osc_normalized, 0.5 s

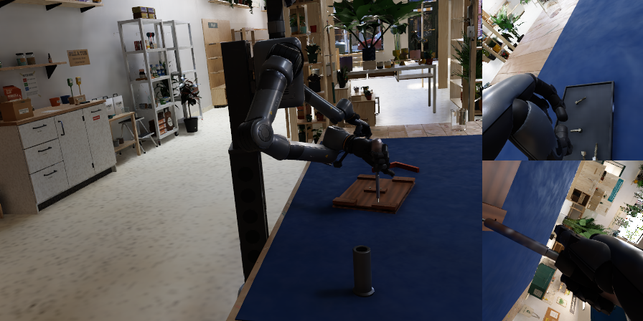R 342 -362 158, 11 -95 -30, 99 13 -3, 0, tips 66 96 78, 24 34 80, 6 29 70, -12 26 64. L 449 552 32, 0 0 -100, -82 -57 0, 0, tips 17 -36 108, 25 -56 109, 6 -44 75, -13 -40 66. Base. Camera 38 -1691 576, -10 96 -25, 99 7 -11

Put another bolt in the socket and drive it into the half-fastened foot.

[-0.003, -0.001, -0.013, 0.000, 0.000, 0.000, 1.00, 0.000, 0.000, 0.000, 0.000, 0.000, 0.000, 0.000, 0.000, 0.000, 0.000, 0.000, 0.000, 0.000, 0.000, 0.000, 0.000, 0.000, 0.000, 1.00, 0.000, 0.000, 0.000, 0.000, 0.000, 0.000, 0.000, 0.000, 0.000, 0.000, 0.000, 0.000, 0.000, 0.000, 0.000]
